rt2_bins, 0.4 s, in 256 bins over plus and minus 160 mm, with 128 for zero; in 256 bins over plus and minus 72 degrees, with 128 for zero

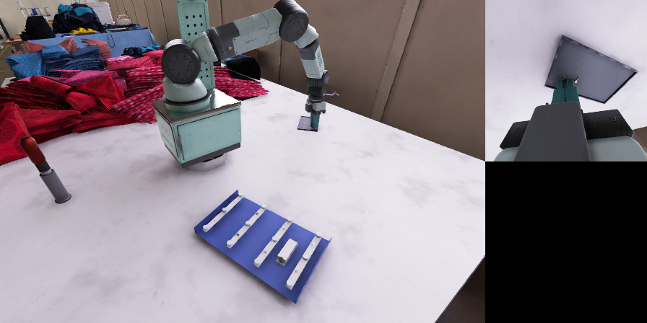R 85 552 19, 3 9 -100, -95 32 0, 6. Camera 772 -308 553, -69 44 -58, 56 83 -3

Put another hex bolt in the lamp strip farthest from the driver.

0 135 123 149 130 129 127 245
